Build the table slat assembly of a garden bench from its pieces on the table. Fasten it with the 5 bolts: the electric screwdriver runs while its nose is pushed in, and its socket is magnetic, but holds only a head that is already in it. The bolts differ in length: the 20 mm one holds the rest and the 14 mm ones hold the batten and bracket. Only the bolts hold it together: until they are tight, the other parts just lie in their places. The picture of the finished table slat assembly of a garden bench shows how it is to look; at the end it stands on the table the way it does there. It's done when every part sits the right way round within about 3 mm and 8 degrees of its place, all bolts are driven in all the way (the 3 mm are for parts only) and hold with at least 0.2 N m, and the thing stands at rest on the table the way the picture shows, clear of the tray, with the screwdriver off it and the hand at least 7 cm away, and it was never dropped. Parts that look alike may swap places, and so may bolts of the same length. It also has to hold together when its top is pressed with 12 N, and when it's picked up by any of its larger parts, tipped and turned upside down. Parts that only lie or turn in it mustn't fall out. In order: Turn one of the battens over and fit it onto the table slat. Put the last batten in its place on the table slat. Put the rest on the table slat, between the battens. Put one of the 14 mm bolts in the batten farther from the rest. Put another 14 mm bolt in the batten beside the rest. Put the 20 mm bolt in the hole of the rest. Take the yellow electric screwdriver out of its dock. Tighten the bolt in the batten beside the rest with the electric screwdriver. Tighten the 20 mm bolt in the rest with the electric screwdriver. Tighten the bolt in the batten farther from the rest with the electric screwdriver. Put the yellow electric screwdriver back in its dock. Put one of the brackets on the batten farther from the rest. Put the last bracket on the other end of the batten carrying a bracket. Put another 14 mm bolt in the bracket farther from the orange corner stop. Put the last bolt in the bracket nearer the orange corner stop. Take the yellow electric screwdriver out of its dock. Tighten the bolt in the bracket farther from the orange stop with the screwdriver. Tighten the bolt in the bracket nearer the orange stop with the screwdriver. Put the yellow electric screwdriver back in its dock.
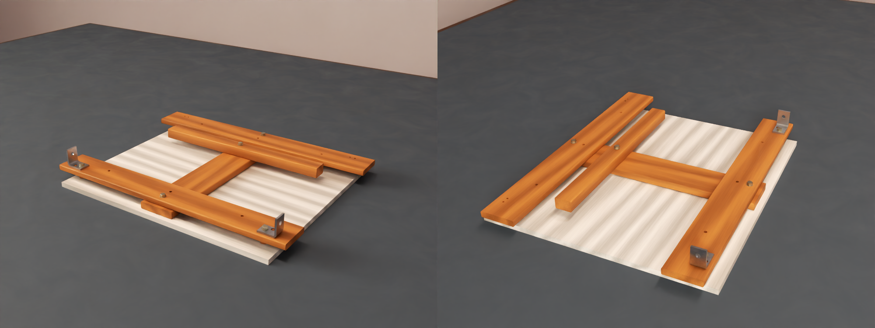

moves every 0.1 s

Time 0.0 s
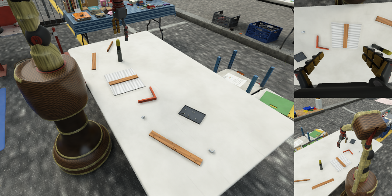C542 R456612521500600499448501585132e368493495

R499499499
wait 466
B500499500
B500493500
B500482500
B500468500
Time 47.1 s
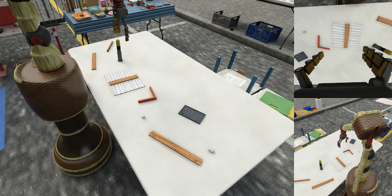C542 R458612517500600499448501585132e369493493

B500456500
B500447500
B500442500
R498498501 B500440500
B500442500
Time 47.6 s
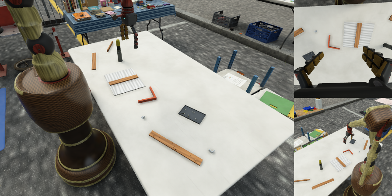C542 R474612492500600499448501585132e383493469

B500447500
B500456500
B500467500
B500480500
hold
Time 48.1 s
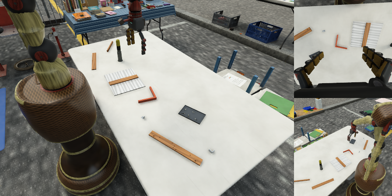C542 R483612476500600500448500585132e394493452

hold
hold
hold
hold
hold
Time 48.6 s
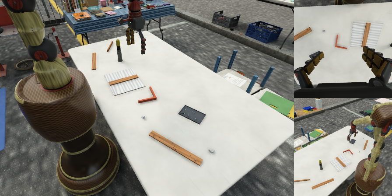C542 R483612477500600499448501585132e394493452

hold
hold
hold
hold
hold
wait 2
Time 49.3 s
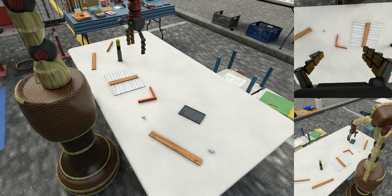C542 R483612477500600499448501585132e394493452

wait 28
R499499499500500500460
R500502494500502500460
R502505488500505500460
R505513476500510500500
R507519465499515499460
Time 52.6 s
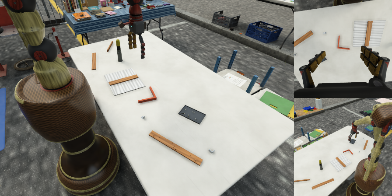C542 R485616470500600499457501590117e396494451

R509524457499517499460
R510525455498518499460
R510527454498519499460
R510527453498520499460
R509526453498519499467
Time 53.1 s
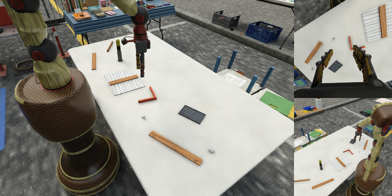C542 R490631447499600498490502599070e406498446

R509526453498519499500
R509525454498519499500
R510526454498519500500
R510526455497519500500
R510527456497519499500
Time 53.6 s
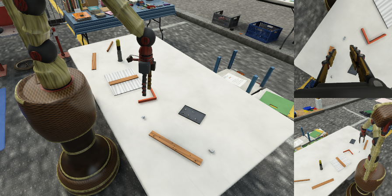C542 R496645423498600496524505597051e419505438

R510526456498520499500
R510525455498520500500
R510524457498518500500
R509523461498516500500
R506516471498512499500
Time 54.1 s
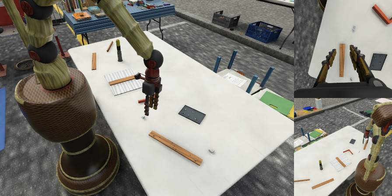C542 R502659401495600495554507584051e432516426

R503508483498507499500
R501501493498503499500
hold
hold
R499499500500500500500
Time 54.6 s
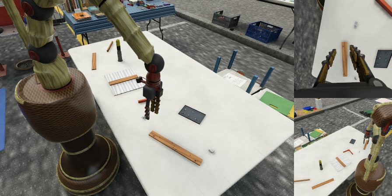C542 R503661398495600494558508581051e434518424

R499499500
hold
hold
hold
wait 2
R499501500
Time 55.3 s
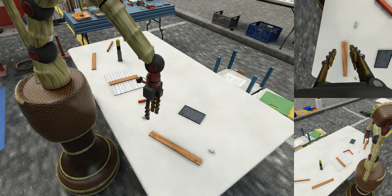C542 R503661398495600494558508581051e434518424

R499507500e503511500
R499515500e502519500
R498522501e502527500
R499526500e502530500
R498530500e502534500
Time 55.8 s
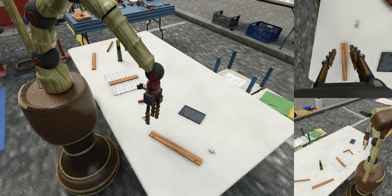C542 R503672398495600494558508581051e435528424

R498532500e502536500
R499531501e502536500
R499529501e502534500
R498527501e502530500
R498522500e502525500
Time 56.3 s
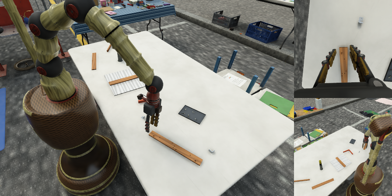C542 R503689398495600494558508581051e435545424

R499515500
R500507500e502512500
R500501500
hold
hold
